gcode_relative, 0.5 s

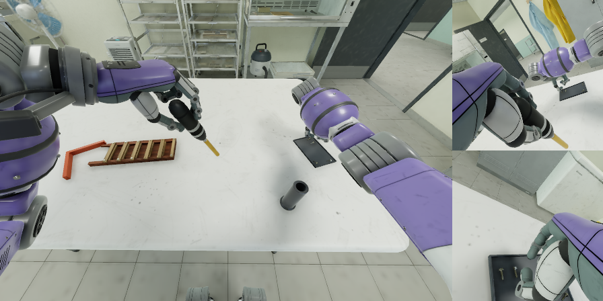R 614 -364 792, -3 -2 -100, -32 -95 3, 7, tips 18 31 106, 18 63 108, 6 43 74, -10 40 66. L 418 74 1053, 21 -37 -90, -53 73 -43, 22, tips 15 -25 125, 24 -62 125, 6 -61 126, -10 -43 56. Base. Head 0 50. Camera 183 0 1235, 64 0 -77, 0 -100 0

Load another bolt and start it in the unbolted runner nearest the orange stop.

T1 G91 G1 X-0.3 Y-0.2 Z-9.3 A-0.4 B-0.6 C-2.0 S6.2
T2 G91 G1 X0.0 Y0.0 Z0.0 A0.0 B0.0 C0.0 S6.8
